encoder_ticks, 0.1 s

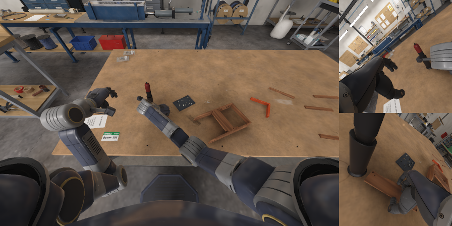R joints -36 44 -13 45 -28 -90 91, 541 50 19, 0 0 -100, 70 -72 0, 25, tips 17 19 107, 16 75 107, 6 45 63, -10 43 56, -22 42 51. L joints 16 16 6 133 17 -94 -12, 449 270 255, 34 0 -94, -94 0 -34, 65, tips 15 -7 125, 24 -87 126, 6 -87 125, -10 -40 66, -21 -39 60. Torso joints 578. Base. Head 0 55. Camera 105 1 668, 57 0 -82, 0 -100 0
1633,2554,1904,2566,1725,1024,3089,25,17,19,107,16,75,107,6,45,63,-10,43,56,-22,42,51,2227,2236,2117,3556,2241,979,1909,65,15,-7,125,24,-87,126,6,-87,125,-10,-40,66,-21,-39,60,578,0,0,2048,2047,2673

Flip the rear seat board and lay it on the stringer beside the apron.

1636,2559,1905,2606,1724,986,3063,10,17,29,104,18,66,105,6,45,63,-10,43,56,-21,41,51,2227,2236,2117,3556,2241,979,1909,66,15,-6,124,24,-87,126,6,-87,125,-10,-40,66,-21,-39,60,578,0,0,2048,2047,2673
